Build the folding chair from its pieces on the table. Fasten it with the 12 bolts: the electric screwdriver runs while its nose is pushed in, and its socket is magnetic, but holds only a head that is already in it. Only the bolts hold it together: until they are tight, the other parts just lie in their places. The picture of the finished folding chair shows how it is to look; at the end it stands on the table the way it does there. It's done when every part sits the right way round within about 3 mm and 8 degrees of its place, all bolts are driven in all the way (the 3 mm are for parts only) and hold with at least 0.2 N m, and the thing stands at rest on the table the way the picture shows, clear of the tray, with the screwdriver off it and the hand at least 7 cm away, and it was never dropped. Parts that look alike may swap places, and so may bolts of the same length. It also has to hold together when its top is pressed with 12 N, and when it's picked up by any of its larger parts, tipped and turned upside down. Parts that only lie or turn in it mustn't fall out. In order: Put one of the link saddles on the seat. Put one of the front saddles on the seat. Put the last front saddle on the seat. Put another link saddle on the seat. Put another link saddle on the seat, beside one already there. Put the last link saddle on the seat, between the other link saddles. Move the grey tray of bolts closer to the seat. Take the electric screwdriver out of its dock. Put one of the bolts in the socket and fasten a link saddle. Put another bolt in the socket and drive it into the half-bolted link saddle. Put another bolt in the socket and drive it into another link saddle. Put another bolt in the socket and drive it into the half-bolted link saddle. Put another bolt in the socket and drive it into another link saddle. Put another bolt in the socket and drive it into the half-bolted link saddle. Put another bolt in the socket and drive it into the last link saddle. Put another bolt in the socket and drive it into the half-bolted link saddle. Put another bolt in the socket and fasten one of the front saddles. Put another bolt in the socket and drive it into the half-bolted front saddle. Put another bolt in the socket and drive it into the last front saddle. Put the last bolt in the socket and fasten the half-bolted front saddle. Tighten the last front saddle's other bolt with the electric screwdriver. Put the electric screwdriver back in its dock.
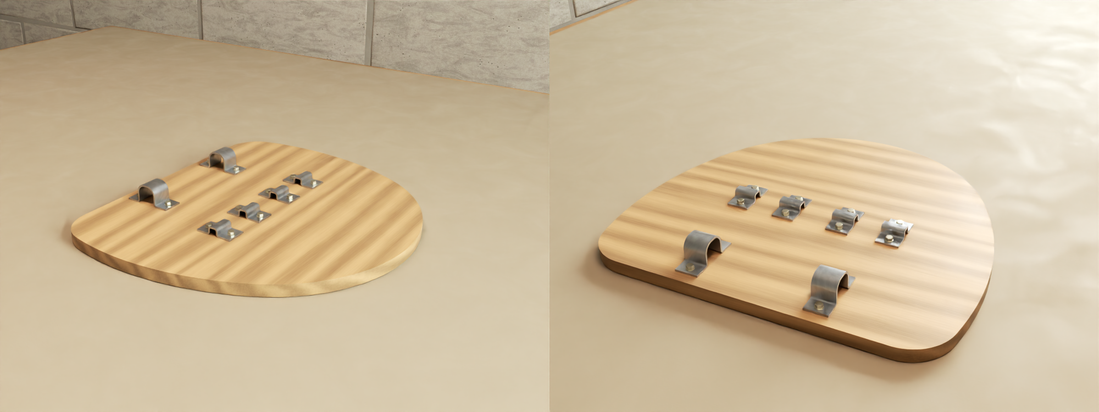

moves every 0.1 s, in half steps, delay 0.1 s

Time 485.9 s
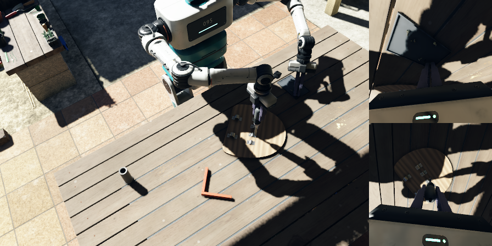C555 R552781448500600501551500414032e477711453 L612821505487586451597501476006e610742610

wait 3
L500500500
L503490508
L509480517502500498500
L517482527
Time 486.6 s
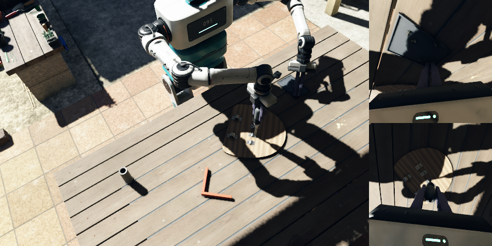C555 R552781448500600501551501414032e477711453 L612820506487586451597501476006e610741611

L522496533500500500500
L516506524
L508512511
L505514503
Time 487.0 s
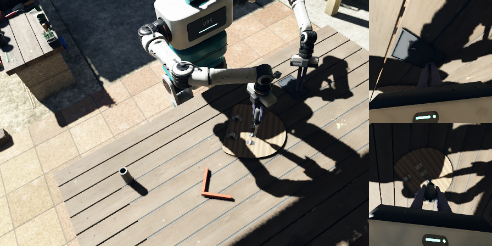C555 R552781448500600501551501414032e477711453 L615818512488587451597500476006e611735614

L502514502
hold
L500504500500500500507
hold
